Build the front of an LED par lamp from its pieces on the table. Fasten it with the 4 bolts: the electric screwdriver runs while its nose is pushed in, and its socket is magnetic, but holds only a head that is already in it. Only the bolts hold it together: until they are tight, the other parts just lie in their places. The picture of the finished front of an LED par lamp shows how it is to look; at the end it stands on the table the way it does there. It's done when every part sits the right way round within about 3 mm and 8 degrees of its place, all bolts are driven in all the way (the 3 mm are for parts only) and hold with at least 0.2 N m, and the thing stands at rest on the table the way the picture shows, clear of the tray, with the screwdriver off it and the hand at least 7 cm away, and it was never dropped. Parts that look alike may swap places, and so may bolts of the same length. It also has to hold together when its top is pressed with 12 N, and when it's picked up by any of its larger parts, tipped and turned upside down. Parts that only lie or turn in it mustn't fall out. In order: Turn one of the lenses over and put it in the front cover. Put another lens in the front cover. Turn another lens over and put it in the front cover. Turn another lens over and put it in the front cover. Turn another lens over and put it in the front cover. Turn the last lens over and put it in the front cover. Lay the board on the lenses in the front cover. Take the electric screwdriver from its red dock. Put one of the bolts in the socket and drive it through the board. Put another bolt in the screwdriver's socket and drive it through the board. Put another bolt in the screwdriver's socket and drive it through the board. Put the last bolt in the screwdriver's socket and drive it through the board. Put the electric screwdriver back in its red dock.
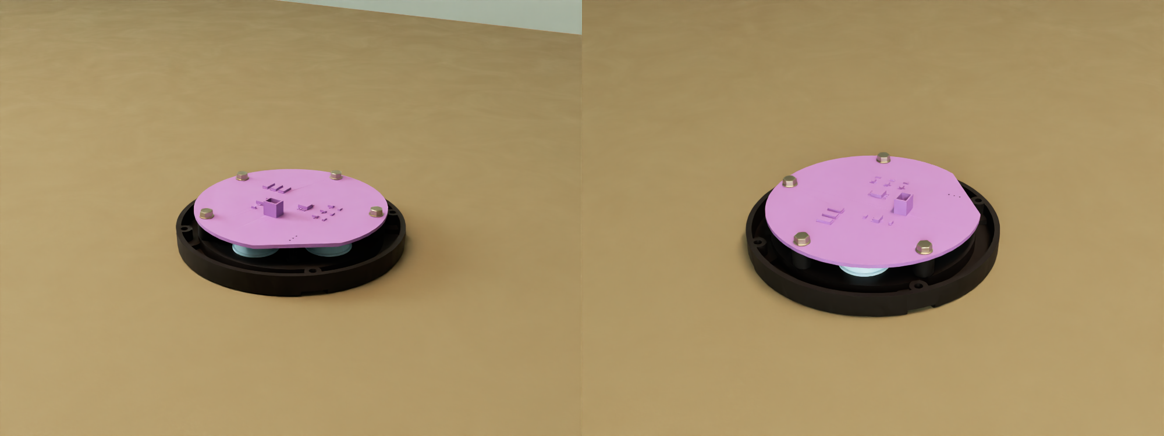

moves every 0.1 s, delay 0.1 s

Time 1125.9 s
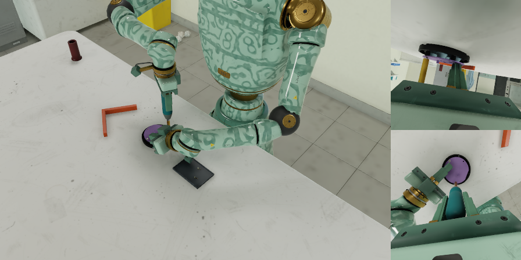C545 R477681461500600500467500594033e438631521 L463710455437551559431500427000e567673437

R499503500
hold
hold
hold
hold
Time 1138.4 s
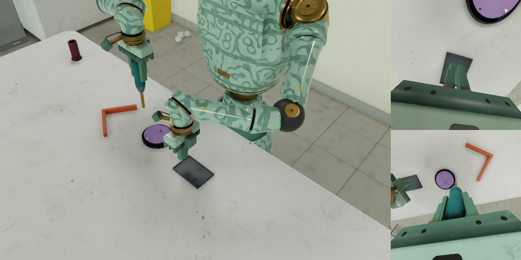C545 R456660471500600500428500569033e427621535 L492705426500600501578499563006e564655423

L509500493500548500500
L509500492500548500500
L509500492499549500500
L508500492499549500500
L508500492500549500500
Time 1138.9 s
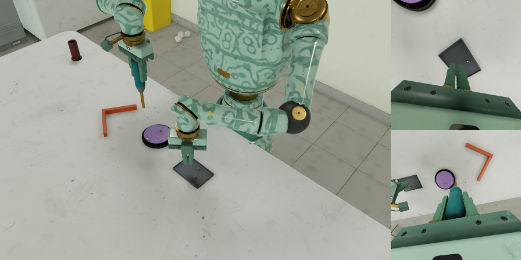C545 R456660471500600500428500569033e427621535 L496705421500600501598500478006e568656423

L509500492500548500500e508506502
L509500492500548500500
L509501492500549500505
L508500492500549500500
L508500492500548500500
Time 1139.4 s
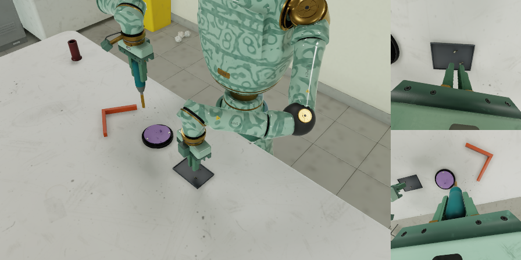C545 R456660471500600500428500569033e427621535 L500706417500600501543501410011e572658423

L508503493500544500500
L508506494500538500500
L506509496500529500500
L503510497500520500500
L501509499500511501500
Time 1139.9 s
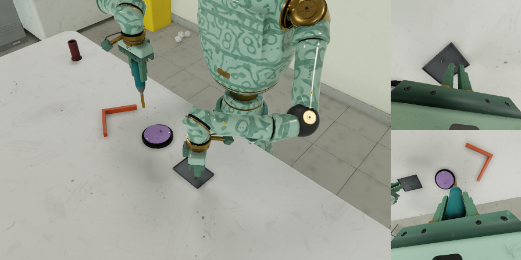C545 R456660471500600500428500569033e427621535 L503710414500600501483501401011e574660424

L501507500
hold
hold
hold
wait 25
L500500500500501500500
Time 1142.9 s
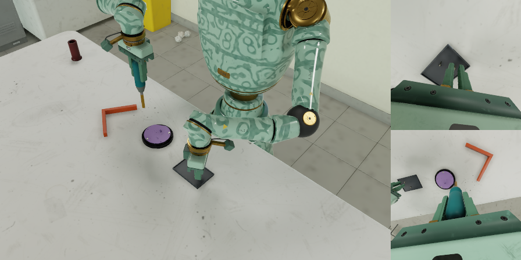C545 R456660471500600500428500569033e427621535 L503711414499600501480501402011e575661425

L500502501500502500500
L500503501500503500500
L501505500499503500500
L501506500499503500500
L501506501
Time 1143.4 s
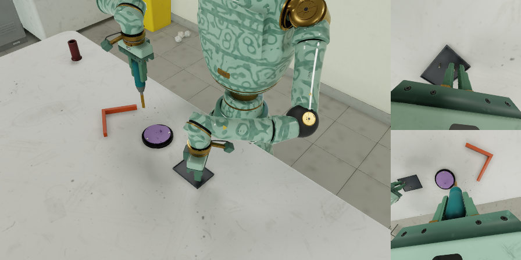C545 R456660471500600500428500569033e427621535 L503714414500600500475500403011e575662425

L501505501
L501504500
L500503500
hold
hold
hold
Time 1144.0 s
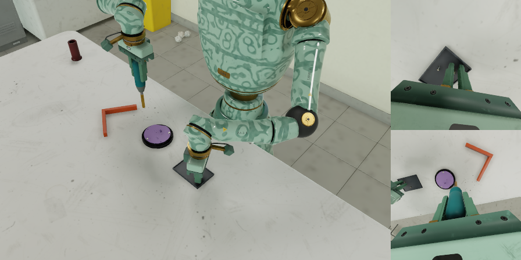C545 R456660471500600500428500569033e427621535 L503716414500600500474500403011e575663426

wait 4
L500500501501500500497
hold
L500500501500500500497
hold
hold
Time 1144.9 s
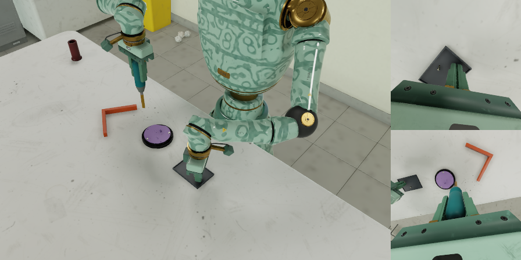C545 R456660471500600500428500569033e427621535 L503716414500600500474500403002e575663426

hold
hold
L501500500500500500507
hold
hold
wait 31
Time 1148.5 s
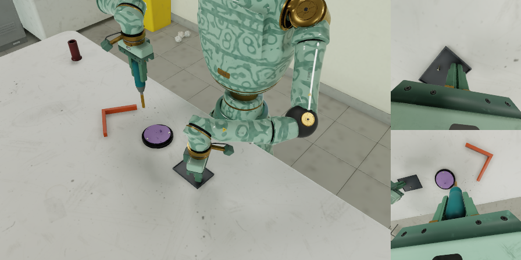C545 R456660471500600500428500569033e427621535 L503716414500600500474500403002e575663426

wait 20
L500498501
R502498499 L500494501e500501501
R506498497 L501490500
R512498492 L501487500500499500500
R519498486 L500484500500496500500
R526498480 L500485501500490500500
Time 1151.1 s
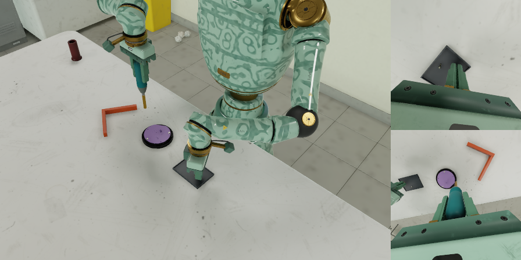C545 R459660468500600500428500569033e430620530 L503711414500600500476500403002e575662425

R533499475e521500470 L500488502500482500500
R538499472 L500492503500473500500
R540498471 L500495505500464500500
R539497471 L500496505500458500500
R539498471e534501470 L501498506500455500500
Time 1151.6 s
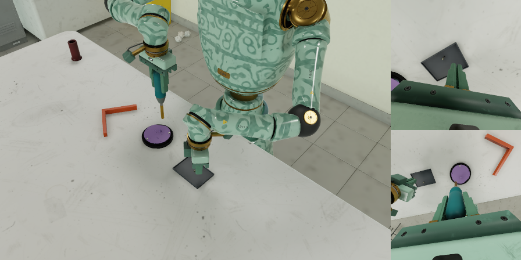C545 R477660454500600501428500569033e444618513 L503707415500600500523500403002e575659423

R536499473 L501499506500454500500
R530499477 L500498505500453500500
R522498483 L500497505500453500500
R515498490 L500498506500453500500e501498500
R509499495 L500499506501453500500
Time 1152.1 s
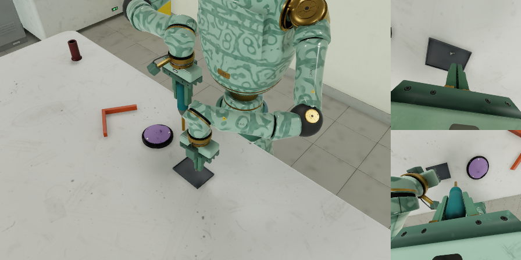C545 R492660441500600501428500569033e458618503 L504706418500600500588500453002e575657421

L500499506502454501500
L500499506504454502500
R500498500 L499498507507455503500
L499498508510455504500
L498498508512456505500
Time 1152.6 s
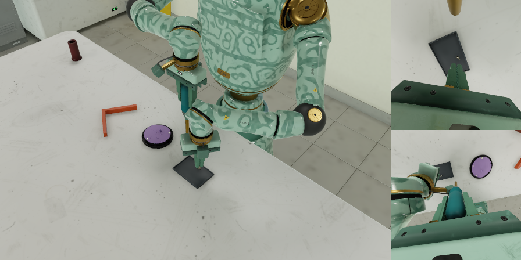C545 R494660440500600500428500569033e459618502 L504706421495600507593502536002e579656421

L498498507515456505500e516505502
L498497508517457504500
L498497508519458502500
L498497508521459501500
L498497507522460500500
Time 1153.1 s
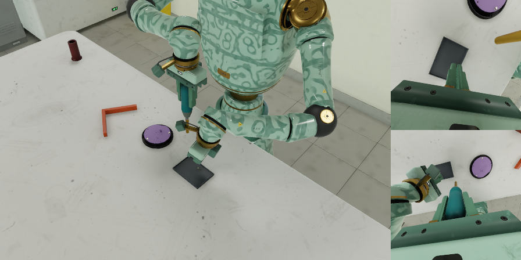C545 R494660440500600500428500569033e459618502 L503705425477594526539485591002e587657421

L498497507524461498500
L497496507526462497500
L498497508527463495500
L498496508528465493500e513505506
L498496508530467492500
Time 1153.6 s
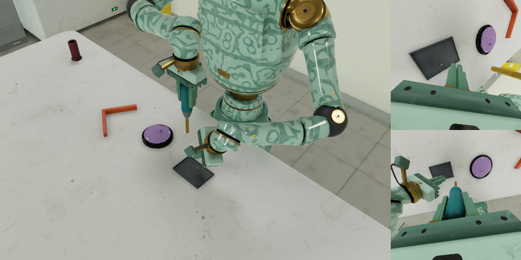C545 R494660440500600500428500569033e459618502 L501703429458580543472443577002e595659423

L498496507531468491500
L498496507532469490500
L499495507534471489500
L499495507535473487500
L499495507536476486500
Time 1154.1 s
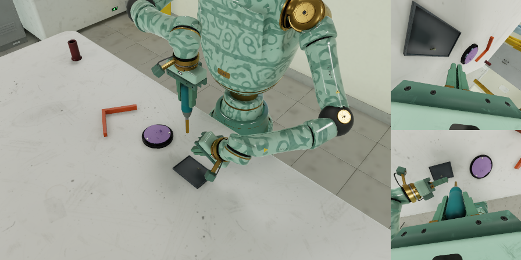C545 R494660440500600500428500569033e459618502 L500701432443559557432427507002e599660425

L499496507537478486500
L499496506538480485500
L499495506538482484500
L497495508535485485500
L495495509530488487500
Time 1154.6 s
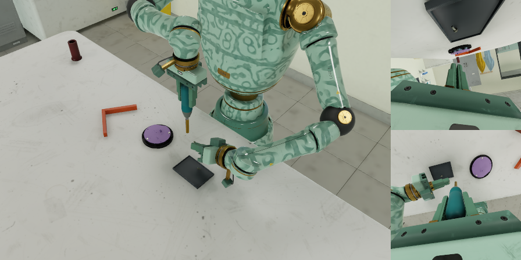C545 R494660440500600500428500569033e459618502 L499698435433534566426470440002e600662427

L493495510523492490500e498510507
L492496510515495494500
L492497509508497497500
L493497507
L496498505
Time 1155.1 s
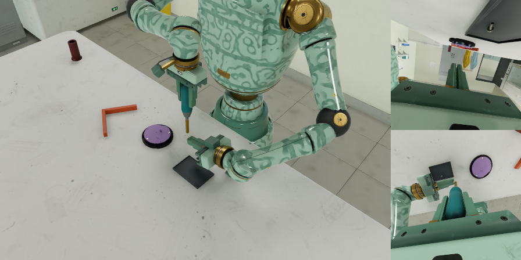C545 R494660440500600500428500569033e459618502 L495697439430523567431501428002e599665429

hold
hold
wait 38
R500499501
R500500501
R501502500
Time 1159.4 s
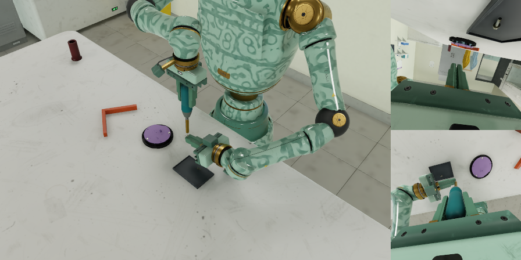C545 R494660440500600500428500569033e459618502 L495696440430523567431501428002e598666429

R501504500
R501505500
R500505500
R501504500
R501504501
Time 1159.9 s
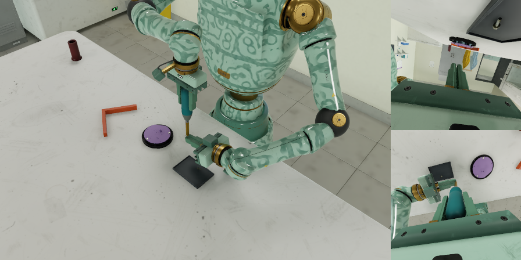C545 R494663440500600500428500569033e459620502 L495697440430523567431501428002e598666429

R500504501
R500505501 L499497500502500502500e499505505
R500505501 L499496500503500503500
R500505501 L500497501504499505500e498511510
R500504501 L500497501506499506500
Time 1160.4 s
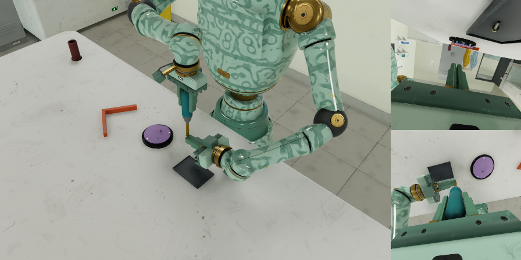C545 R494664440500600500428500569033e459621502 L495697440429519568431501427002e598668431

R500503501 L499497501506500507500e495514512
R500503501 L499497501506500507500
L499497502506500506500
L499496502505500505500e494510510
L499497501503500504507
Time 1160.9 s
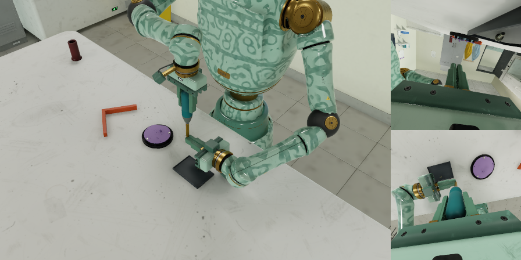C545 R494665440500600500428500569033e459621502 L494697440428505569431501428003e595674436

hold
Le498504505
R500502501500500499500 L500497501501500501500
hold
hold
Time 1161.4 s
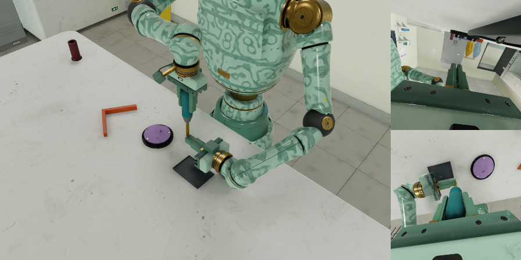C545 R494664440500600500427500569033e459621502 L494697440428503569431501428003e594676438

R500501500
R501500500
R500498501
R501498501
R500499501
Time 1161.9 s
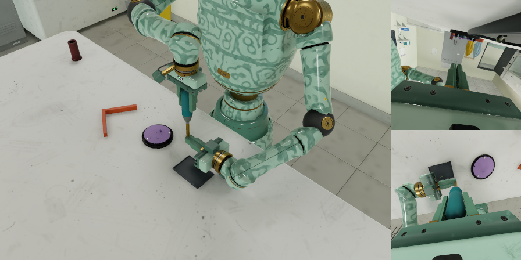C545 R494663440501600500428501569033e459620502 L494696440428503569431501428002e594676438

hold
R500500501
hold
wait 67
L500499500500500500516
hold
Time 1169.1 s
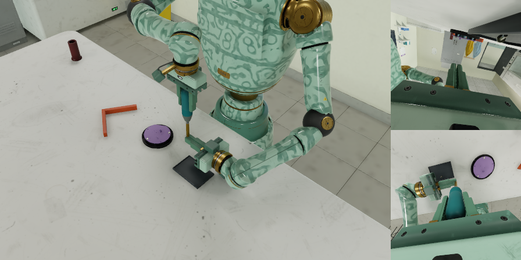C545 R494664440501600500428501569033e459620502 L494697440428503569431501428002e594676438

hold
L501500501
hold
hold
R499498502
R495498505
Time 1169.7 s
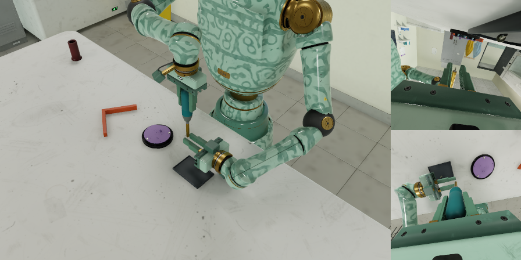C545 R494664440501600500428501569033e458621503 L494696440428503569431501428018e594676438

R489499510500499500500 L500501501
R479501517500497500500e478507514 L500502501e498505506
R469503523500496500500 L498503502499500499500
R461506527501494500500 L494504504496500496500
R458507529501493500500 L490504507492500492497
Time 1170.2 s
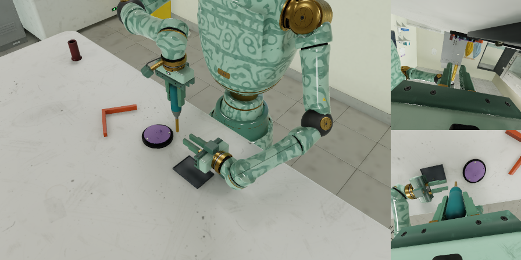C545 R481666450501600499424501564033e446624512 L493698441428506569431501428018e593677440

R457509529501492500500e469515533 L484506510488500487500
R458509528500492500500 L480507512485500484497
R461511526501493500500 L478508513484500483500
R467512522501494500500 L481509511484499484497
R478514515500496500500 L486510508487499487500
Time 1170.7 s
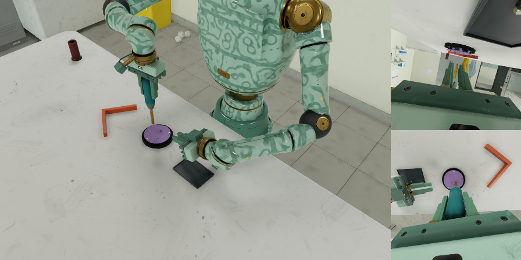C545 R460672464501600500416501554033e432631529 L483702447435542563431501428008e588672433

R488515509500498500500 L491509505492499492497
R495512504e501514506 L496508502496500496500
R499507501 L499505501
R501503500
L501501501
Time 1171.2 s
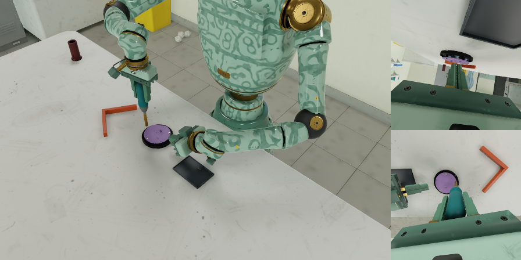C545 R457678466501600500415501552033e432637532 L480706449438552559431501427001e584670431

hold
hold
hold
hold
hold
hold
hold
hold
hold
L500499501
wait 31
L498500503
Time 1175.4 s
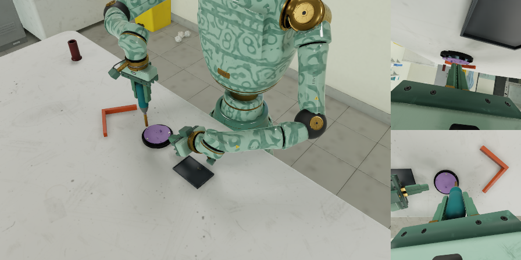C545 R457678466501600500415501552033e432637532 L480706449438552559431501427001e585670432

R501500501 L495500506
R502501501 L490501511
R502501501 L485502516e487507507
R502500500 L485503517
R501500500 L488505514
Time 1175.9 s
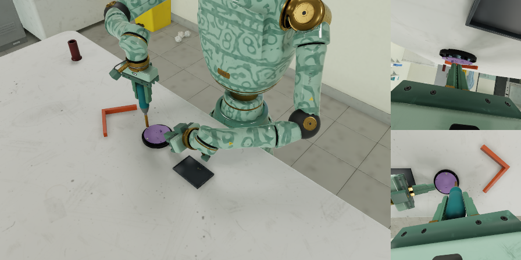C545 R457679466501600500415501552033e432638532 L474707455438552559431501428001e579673434

R501501500 L493506508
L497507503
R500500500 L500506501
L501505501
R500500500 L501505500
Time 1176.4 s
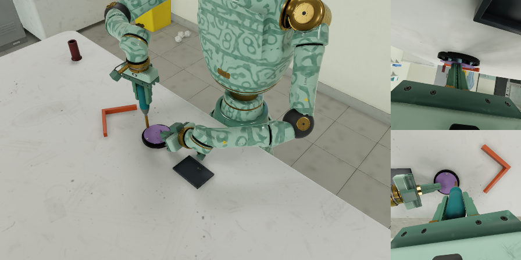C545 R458679466501600500415501552033e432638532 L472710457438551559431501427001e577674436

L501507500
hold
R501501501 L501508500499500498500
hold
R499501501
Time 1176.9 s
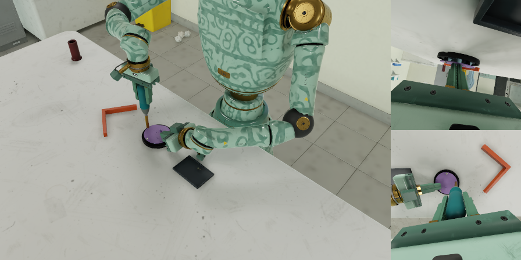C545 R458679466501600500415501552033e432638532 L472710457437551559431501427001e577674436

R498501500
R499501499
R500501499
R501501500
hold
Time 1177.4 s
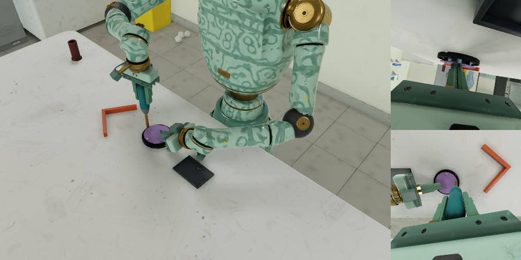C545 R458679466500600500415500552033e432638532 L472710457437551559431501427001e577674436

R499502500
hold
hold
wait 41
R500500500
R500498500
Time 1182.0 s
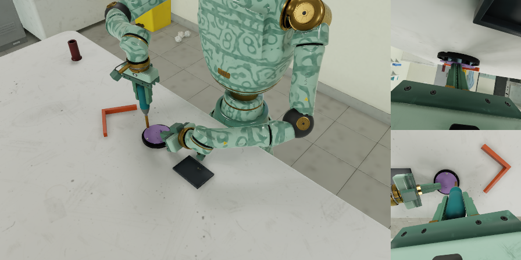C545 R458679466501600500415501552033e432638532 L472710457437551559431501427001e577674436

R499496500
hold
hold
hold
R500501500
hold
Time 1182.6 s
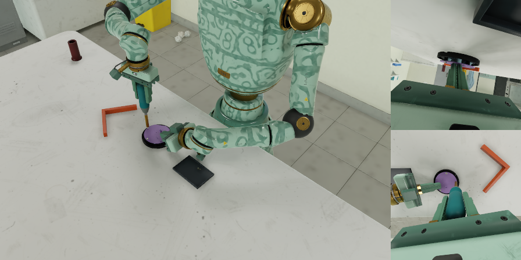C545 R458679466501600500415501552033e432638532 L472710457437551559431501427001e577674436

R499501500
R499501499
hold
R501500499
hold
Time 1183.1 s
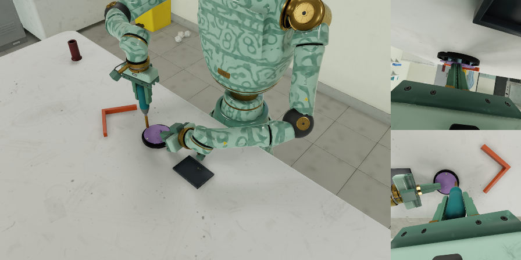C545 R457679466501600500415501552033e432638532 L472710457437551559431501427001e577674436

R500500501
hold
R499500500
hold
R500499499
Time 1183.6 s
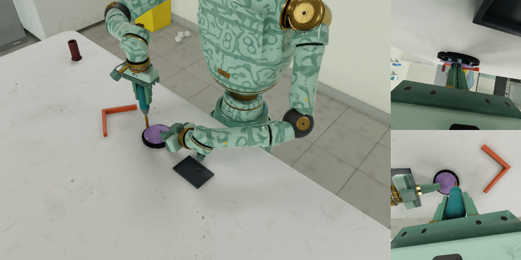C545 R457680466501600500415501552033e432638533 L472710457437551559431501427001e577674436

R501499500
R500499501
R499500501
hold
R500500499
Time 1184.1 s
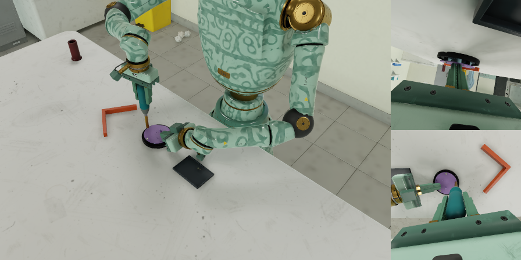C545 R457680466501600500415501552033e432639533 L472710457437551559431501427001e577674436

hold
hold
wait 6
R500500500
R500501500
R500502500
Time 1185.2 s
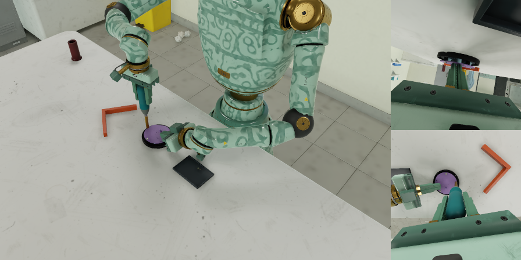C545 R458680466501600500415501552033e432639533 L472710457437551559431501427001e577674436

R500503500
R500503500
R500504500
hold
hold
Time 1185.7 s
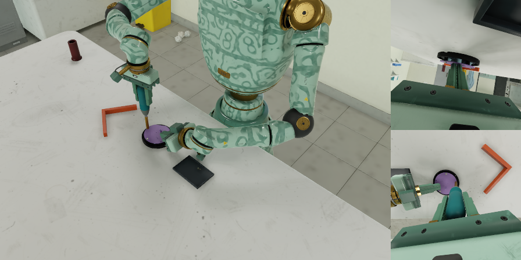C545 R458681466501600500415501552033e432639533 L472710457437551559431500427001e577674436

R500503500
hold
R500504500
hold
hold
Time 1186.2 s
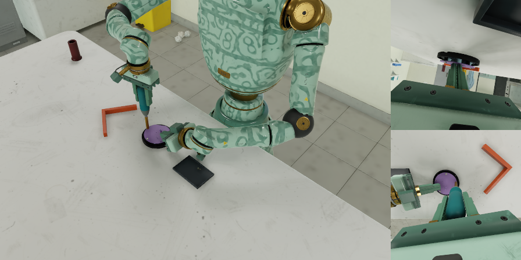C545 R458681466501600500415501552033e432639533 L472710457437551559431500427001e577674436

hold
hold
hold
hold
hold
